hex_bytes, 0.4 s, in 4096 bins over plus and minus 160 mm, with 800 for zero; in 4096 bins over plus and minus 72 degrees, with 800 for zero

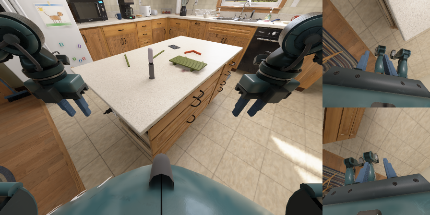R 265 253 234, 0 100 0, 100 0 0, 40. L -263 253 234, 0 100 0, 100 0 0, 40. Base. Head 0 45. Camera 433, 0 71 71, 100 0 0

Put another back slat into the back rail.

800800800800800800A3C800800800800800800A3476EB7C6C0800800
